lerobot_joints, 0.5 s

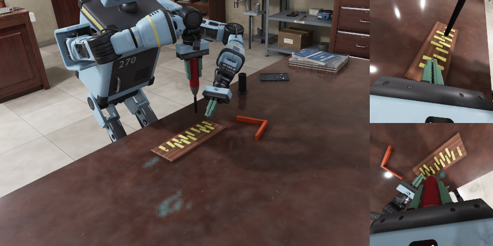R joints 130 15 -84 76 -82 102 -96, 555 -54 265, -1 -1 -100, -35 -94 1, 33. L joints 105 37 -96 96 -77 26 -33, 551 16 67, 19 -78 -59, -97 -24 1, 3. Torso joints 373. Base. Camera 1437 -889 731, -66 58 -48, 69 72 -8
{"right_j1.pos": 130.3, "right_j2.pos": 14.7, "right_j3.pos": -83.5, "right_j4.pos": 76.3, "right_j5.pos": -81.8, "right_j6.pos": 101.6, "right_j7.pos": -96.4, "right_grip.pos": 30, "left_j1.pos": 104.8, "left_j2.pos": 36.6, "left_j3.pos": -96.4, "left_j4.pos": 96.3, "left_j5.pos": -76.9, "left_j6.pos": 26.1, "left_j7.pos": -32.6, "left_grip.pos": 2, "t1.pos": 373.4, "forward.pos": 0.0, "left.pos": 0.0, "turn_left.pos": 0.0}

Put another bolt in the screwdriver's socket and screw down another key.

{"right_j1.pos": 130.4, "right_j2.pos": 14.7, "right_j3.pos": -83.5, "right_j4.pos": 76.3, "right_j5.pos": -81.7, "right_j6.pos": 101.7, "right_j7.pos": -96.4, "right_grip.pos": 0, "left_j1.pos": 77.9, "left_j2.pos": 27.7, "left_j3.pos": -64.7, "left_j4.pos": 78.9, "left_j5.pos": -45.4, "left_j6.pos": 43.9, "left_j7.pos": -85.8, "left_grip.pos": 4, "t1.pos": 373.6, "forward.pos": 0.0, "left.pos": 0.0, "turn_left.pos": 0.0}
